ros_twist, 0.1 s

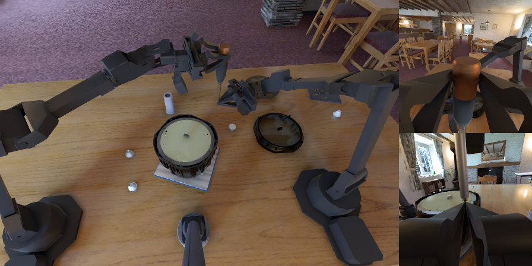R 367 -129 196, -34 94 -4, 94 34 -2, 2. L 365 -123 380, 13 -99 -10, -99 -13 0, 31. Head -6 54. Camera -87 -8 659, 58 -6 -81, -11 -99 0

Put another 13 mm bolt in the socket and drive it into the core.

right_twist: {linear: {x: 0.003, y: 0.001, z: -0.003}, angular: {x: -0.05, y: 0.03, z: 0.00}}
right_gripper: {position: 0.000}
left_twist: {linear: {x: 0.000, y: -0.001, z: -0.003}, angular: {x: 0.04, y: -0.04, z: 0.00}}
left_gripper: {position: 0.026}
head: {pan: 0.00, tilt: 0.00}
